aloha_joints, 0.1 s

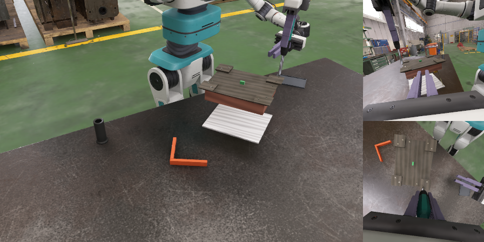R joints 104 8 -87 52 -81 105 -150, 562 -79 352, -4 -1 -100, -26 96 0, 27. L joints 26 41 -34 90 -52 66 -84, 448 70 220, -1 -99 -14, -100 1 0, 13. Torso joints 403. Base. Camera 1045 -1125 802, -56 58 -59, 72 69 0
[0.458, 0.723, -0.598, 1.570, -0.905, 1.145, -1.471, 0.10, 1.811, 0.148, -1.512, 0.909, -1.421, 1.826, -2.620, 0.21, 0.403, 0.000, 0.000, 0.000]

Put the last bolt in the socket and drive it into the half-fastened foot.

[0.457, 0.724, -0.598, 1.572, -0.905, 1.145, -1.472, 0.10, 1.804, 0.150, -1.513, 0.902, -1.432, 1.822, -2.753, 0.00, 0.403, 0.000, 0.000, 0.000]
